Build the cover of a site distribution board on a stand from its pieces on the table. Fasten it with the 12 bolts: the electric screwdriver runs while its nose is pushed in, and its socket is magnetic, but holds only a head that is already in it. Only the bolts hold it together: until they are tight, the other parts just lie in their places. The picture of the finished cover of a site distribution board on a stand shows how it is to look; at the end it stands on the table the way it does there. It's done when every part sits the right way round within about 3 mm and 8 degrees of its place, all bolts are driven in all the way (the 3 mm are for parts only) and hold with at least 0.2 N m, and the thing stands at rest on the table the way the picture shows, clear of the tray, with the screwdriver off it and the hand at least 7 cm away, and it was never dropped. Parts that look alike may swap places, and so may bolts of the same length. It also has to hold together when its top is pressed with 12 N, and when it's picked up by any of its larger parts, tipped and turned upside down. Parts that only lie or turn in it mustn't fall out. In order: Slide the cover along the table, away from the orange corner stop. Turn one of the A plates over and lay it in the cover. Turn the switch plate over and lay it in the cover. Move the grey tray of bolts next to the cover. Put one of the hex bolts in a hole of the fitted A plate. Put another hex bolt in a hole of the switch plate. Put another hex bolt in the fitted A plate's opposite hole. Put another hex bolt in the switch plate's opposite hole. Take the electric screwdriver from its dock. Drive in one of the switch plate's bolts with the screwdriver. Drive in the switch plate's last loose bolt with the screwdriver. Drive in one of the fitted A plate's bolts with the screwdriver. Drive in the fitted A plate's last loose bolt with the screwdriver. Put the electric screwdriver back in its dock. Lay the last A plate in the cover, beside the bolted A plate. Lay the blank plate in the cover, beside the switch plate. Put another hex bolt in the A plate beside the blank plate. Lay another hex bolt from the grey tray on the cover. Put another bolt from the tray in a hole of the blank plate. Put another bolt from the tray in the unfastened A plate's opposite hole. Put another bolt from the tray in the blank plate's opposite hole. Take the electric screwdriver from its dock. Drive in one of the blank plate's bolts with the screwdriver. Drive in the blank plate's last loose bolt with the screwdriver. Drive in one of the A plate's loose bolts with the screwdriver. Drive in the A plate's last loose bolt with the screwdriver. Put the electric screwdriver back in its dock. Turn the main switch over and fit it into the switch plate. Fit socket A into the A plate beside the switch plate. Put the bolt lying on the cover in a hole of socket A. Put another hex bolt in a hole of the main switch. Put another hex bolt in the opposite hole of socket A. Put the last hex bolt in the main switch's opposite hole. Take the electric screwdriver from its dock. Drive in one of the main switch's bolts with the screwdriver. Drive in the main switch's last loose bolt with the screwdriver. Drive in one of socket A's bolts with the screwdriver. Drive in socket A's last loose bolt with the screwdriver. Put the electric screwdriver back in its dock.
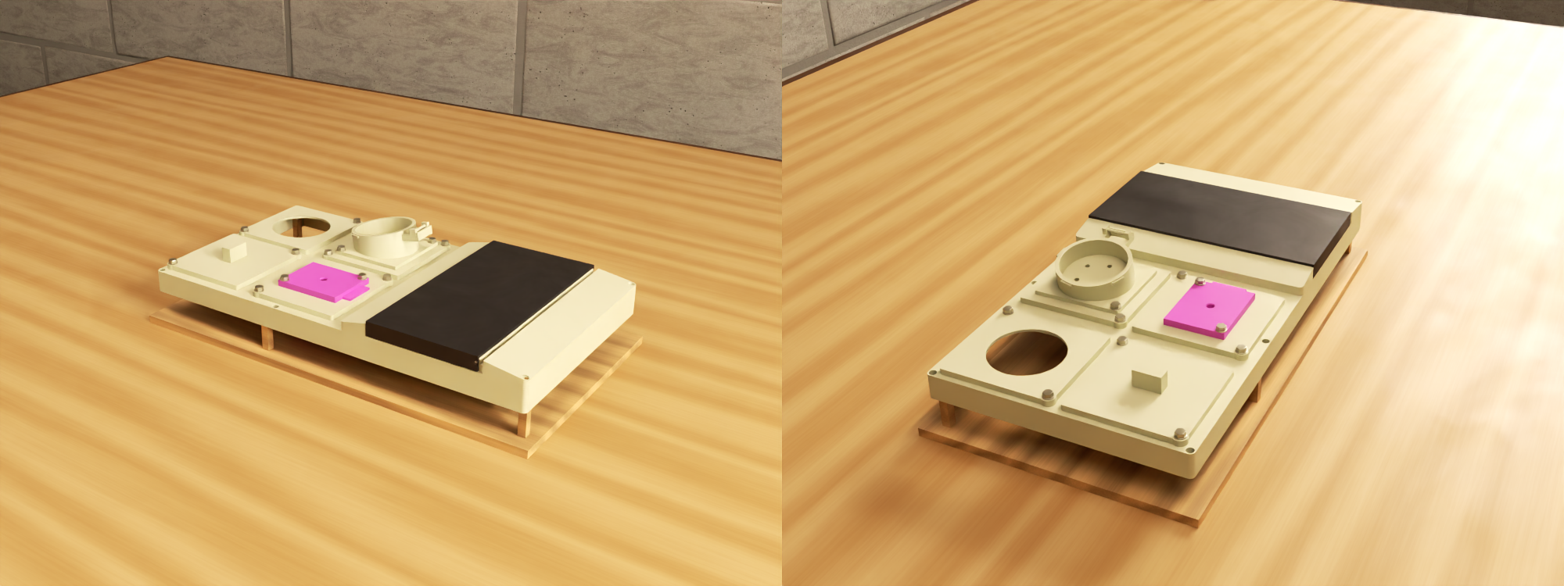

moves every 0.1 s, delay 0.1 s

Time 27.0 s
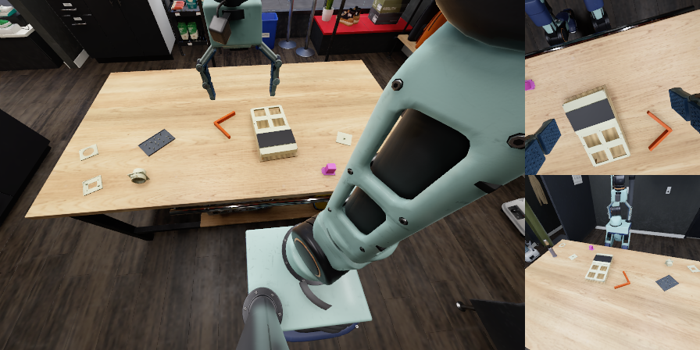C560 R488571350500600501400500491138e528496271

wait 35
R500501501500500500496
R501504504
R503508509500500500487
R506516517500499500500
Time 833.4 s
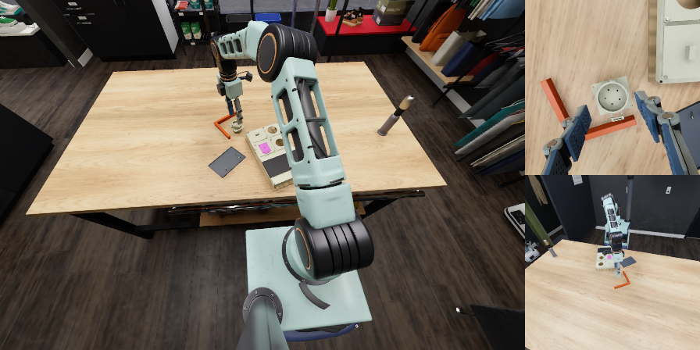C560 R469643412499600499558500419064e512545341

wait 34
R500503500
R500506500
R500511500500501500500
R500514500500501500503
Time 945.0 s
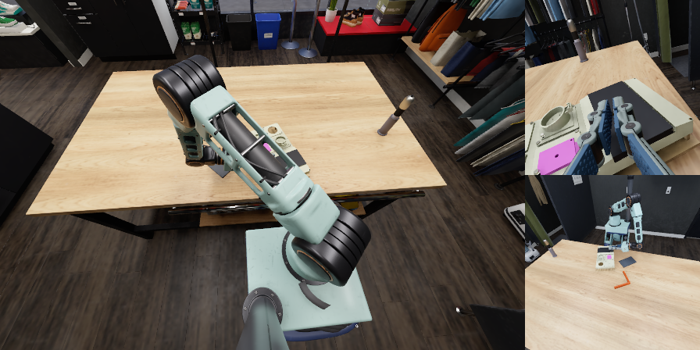C560 R510642353595527514514500401006e473545318

R523481528498502521500
R524487530497502525500
R525494531497503528500
R524500528497503531500
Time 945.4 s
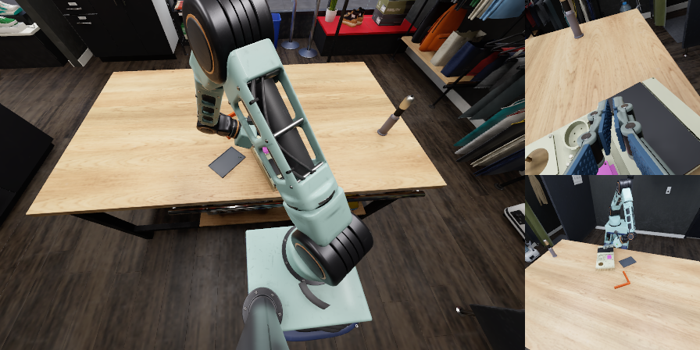C560 R520634365583556509511500401006e493525318

R521502525497503533500
R517504520498503534500
R515507517499503536500
R511512511499503534500
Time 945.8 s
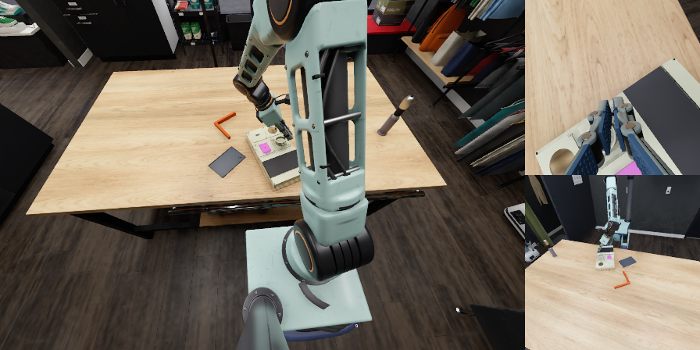C560 R529635376547588502506499400006e519513315

R508516506499502531500
R504517503500502522500
R502516500500501514500
R500514499
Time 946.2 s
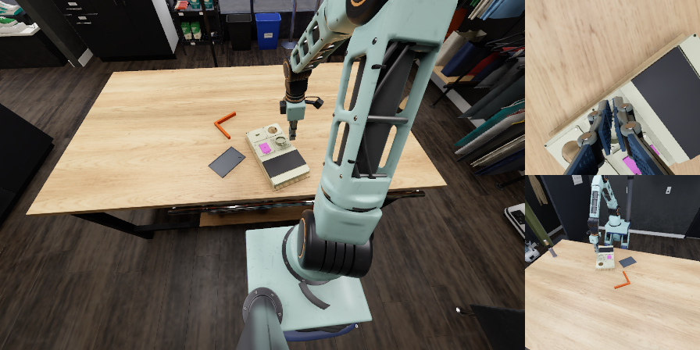C560 R532641380505600500502500400006e539512315

R500509499500500502500
R500504499
hold
hold
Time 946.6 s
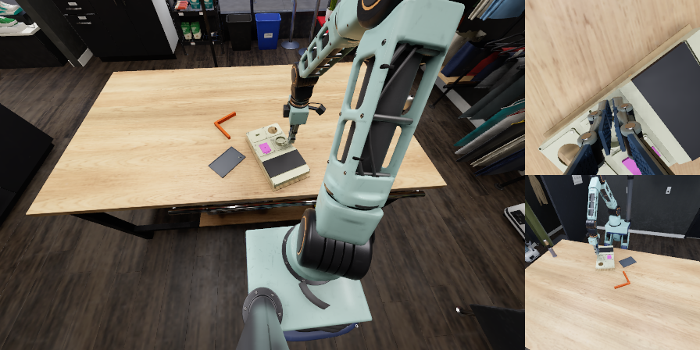C560 R532645379499600500502500400006e542513317

hold
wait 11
R500502500
R500503500
R500504500
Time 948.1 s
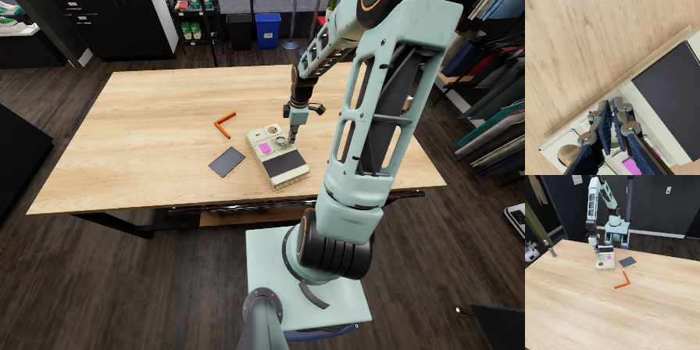C560 R532646379500600500502500400006e542514317

R500505501
R500505501
R501503500
R501502500
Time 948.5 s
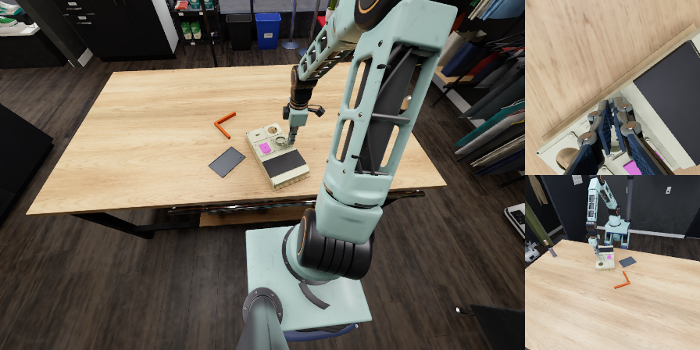C560 R532648380500600500502500400006e542515318

R500502500
R500500500
hold
hold
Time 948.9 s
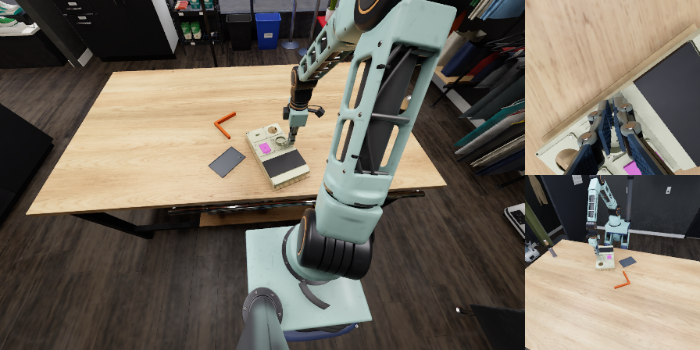C560 R532648380500600500502500400006e543515319

hold
hold
hold
hold
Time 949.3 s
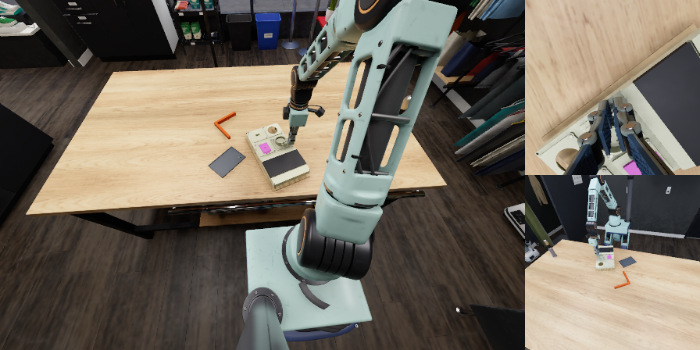C560 R532648380500600500502500400006e542515319

R500499500
R500498500
hold
R500500499
R500501499
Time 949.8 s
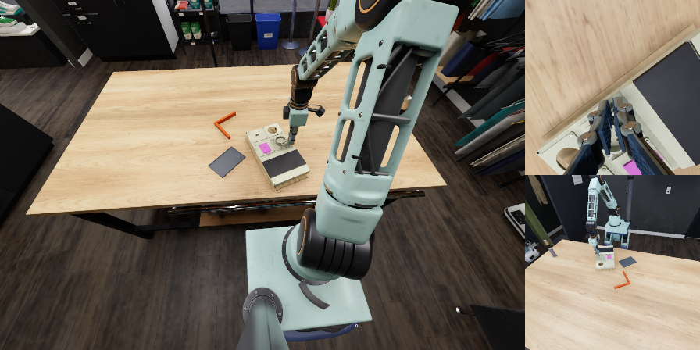C560 R532647380500600500502500400006e542515318

R500502500
R500502500
R500500500
hold
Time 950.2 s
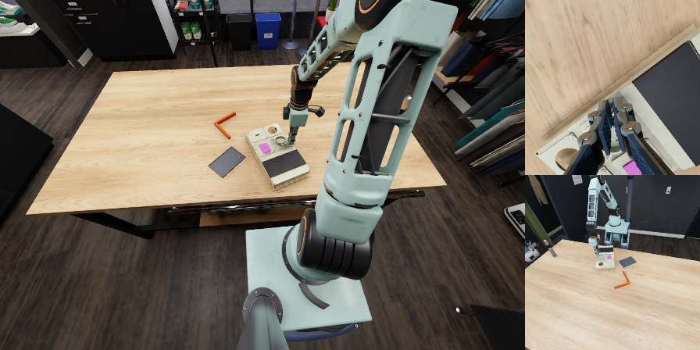C560 R532648379500600500502500400006e542515318

hold
hold
hold
hold
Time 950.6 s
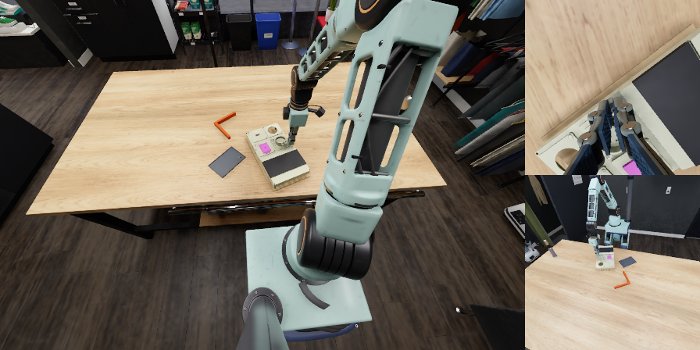C560 R532648379500600500502500400006e542515318

hold
hold
R499499500
R499498501
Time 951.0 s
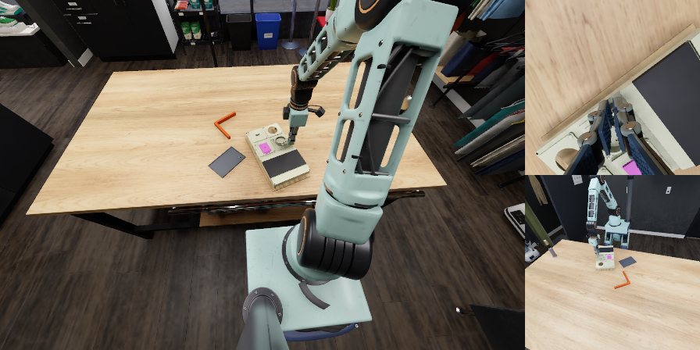C560 R532648379500600500502500400006e542515318

hold
R500500501
R500501501500501501500
R500502500
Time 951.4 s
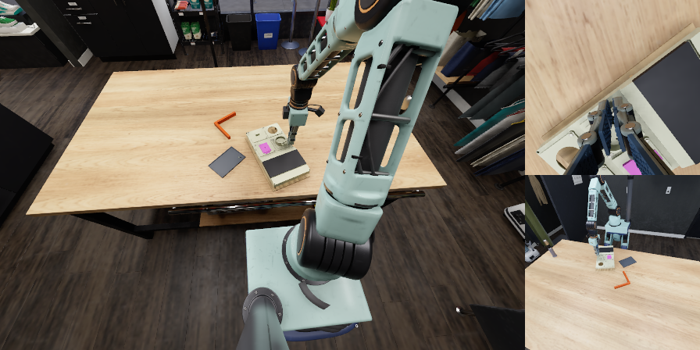C560 R532647380500600500502500400006e542515318

R500502500
R500502500
R500503500
R500500500
hold
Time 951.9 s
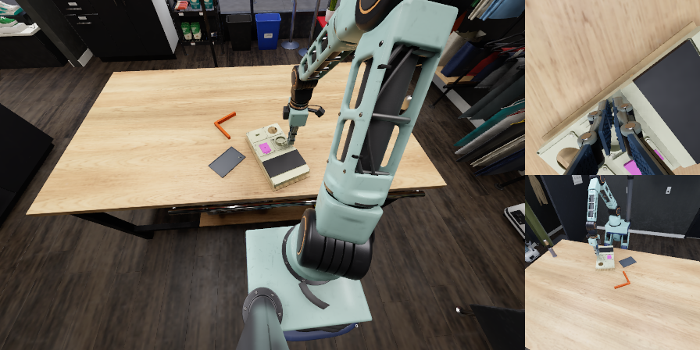C560 R532648380499600500501500400006e543515319

hold
hold
hold
hold
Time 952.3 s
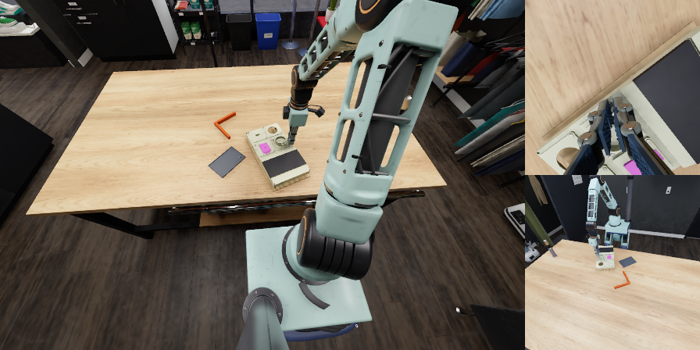C560 R532648380499600500501500400006e543515319

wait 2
R501499500
R501498499
hold
R500500499499499499500
R500502500
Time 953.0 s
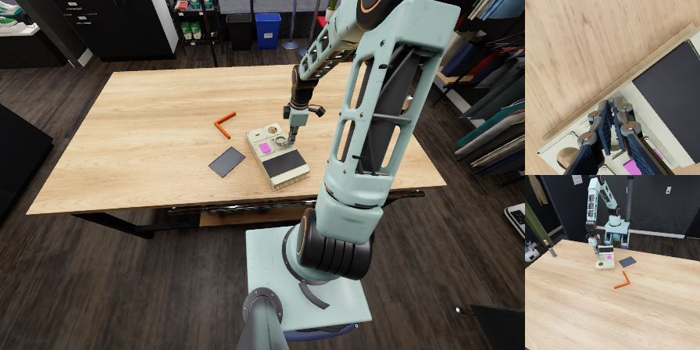C560 R532647379499600500501500400006e543514318

R500503501500500500500
hold
R500500500500500500500
hold
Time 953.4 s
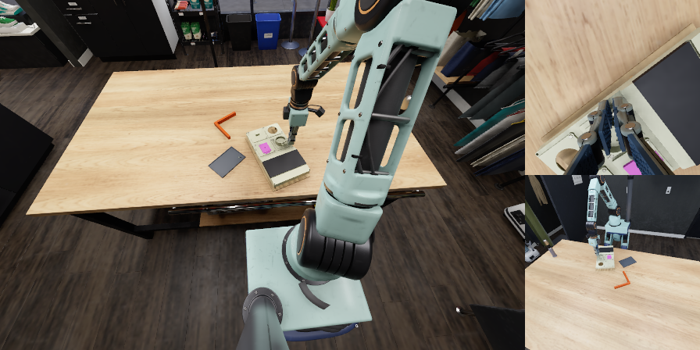C560 R532648380499600500502500400006e543515319

hold
hold
hold
hold
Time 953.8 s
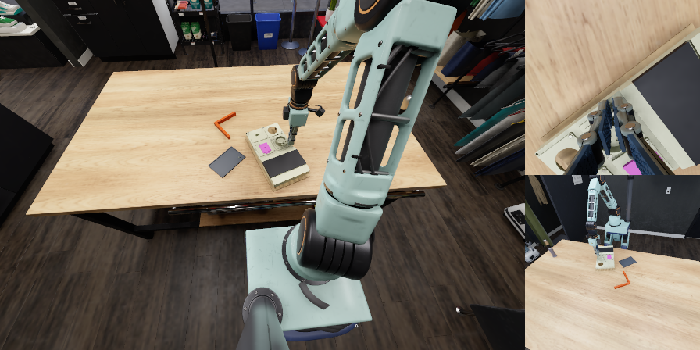C560 R532648379499600499502499400006e543515319

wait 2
R500499500
R500498499
hold
R499500500
R499501501
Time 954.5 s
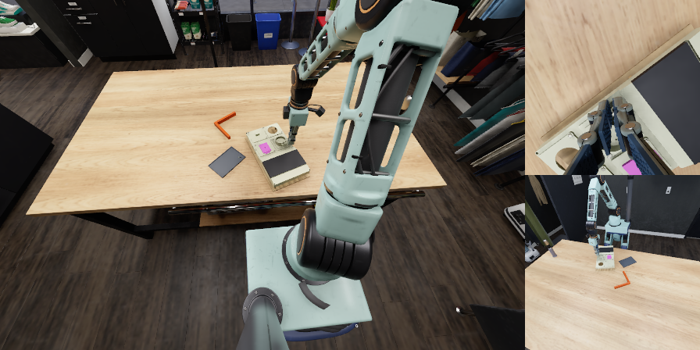C560 R532647379499600499502499400006e543515318

R500502500
R500503500
R500503500
R500500500
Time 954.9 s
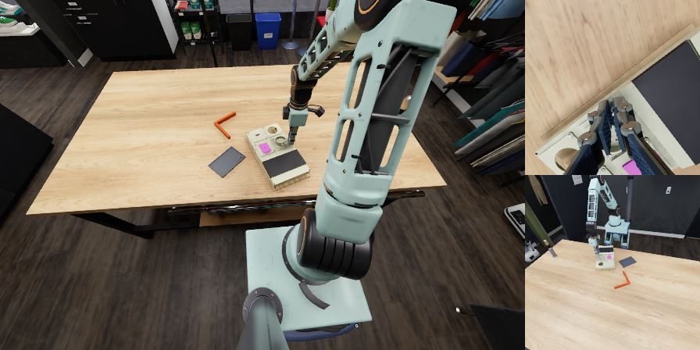C560 R532648379499600499502499400006e543515319

hold
hold
hold
hold
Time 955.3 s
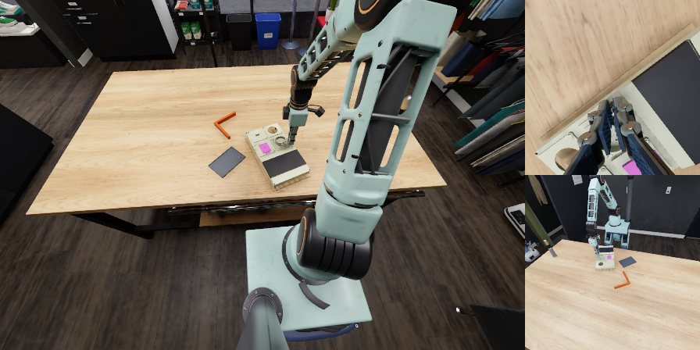C560 R532648379499600499502499400006e543515319

hold
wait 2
R500499500501500500500
R500498500
R501498501
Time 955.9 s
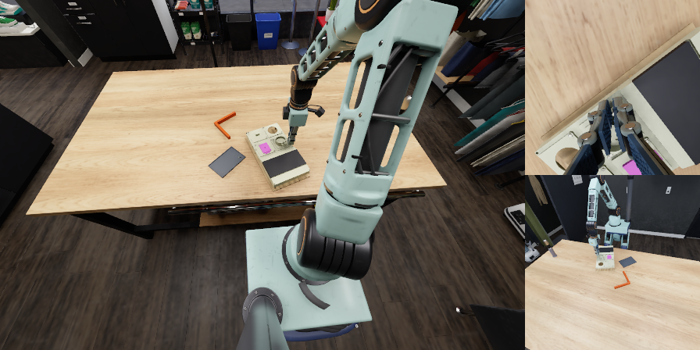C560 R532647379499600500502500400006e542515318

R501500502
hold
R500502500
R500502500
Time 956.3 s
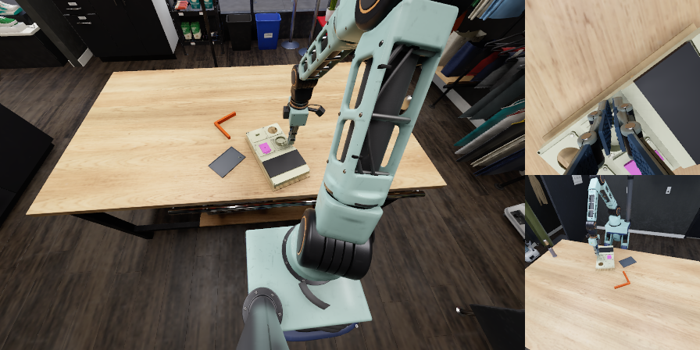C560 R532647380499600500502500400006e543515318

R500503500
R500500500
hold
hold
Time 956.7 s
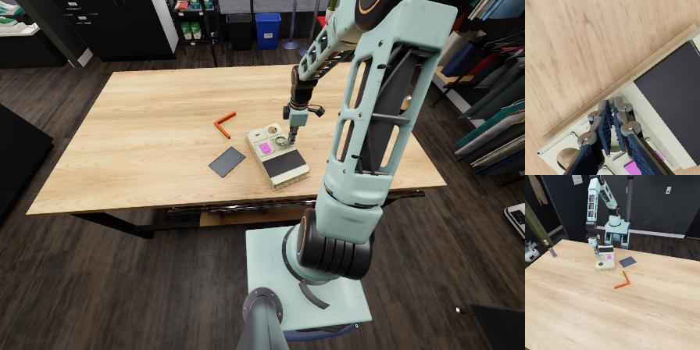C560 R532648380499600500502500400006e543515319

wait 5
R500499500
R500498500
R499499499
hold
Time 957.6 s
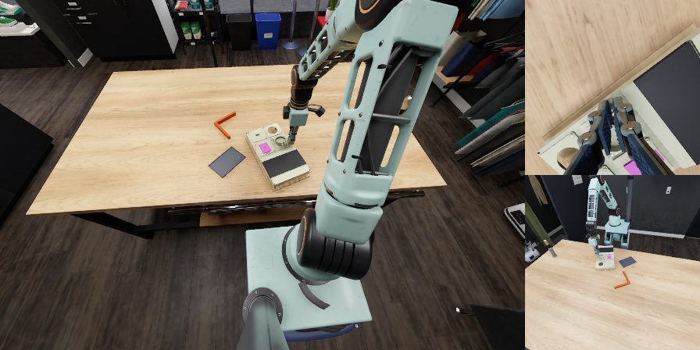C560 R532647380499600500502500400006e543515318

R499501499
R500502500
R500502500
R500502500
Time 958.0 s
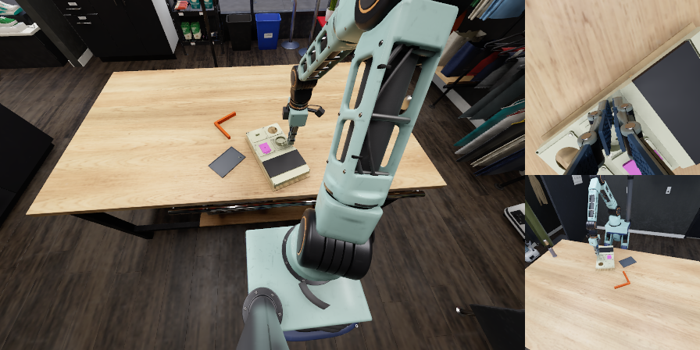C560 R532648379499600500502500400005e542515318

R500500500
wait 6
R500499500
R500498500
hold
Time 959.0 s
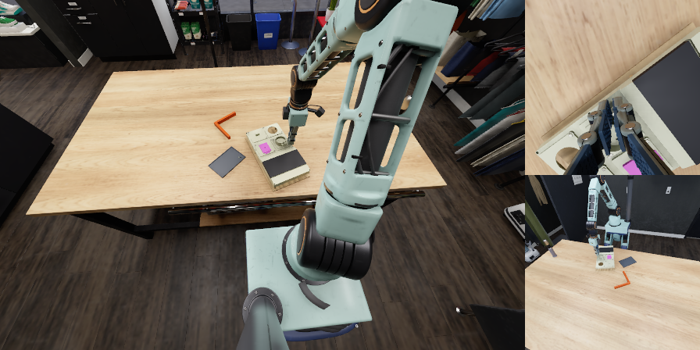C560 R532647379499600500502500400005e542515318

R501500501
R501501502
R501502501
R500502500
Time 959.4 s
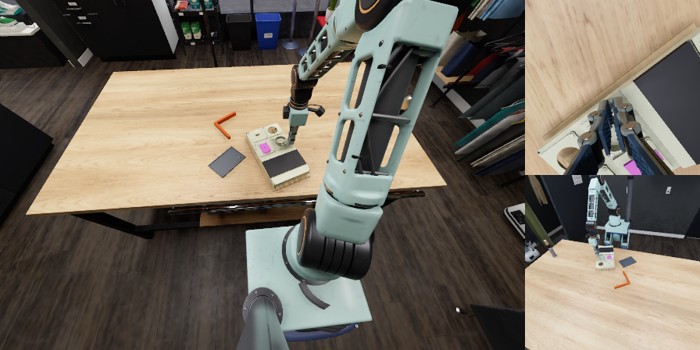C560 R532647380499600500502500400005e543515318

R499502499
R500500500
R500500500
hold
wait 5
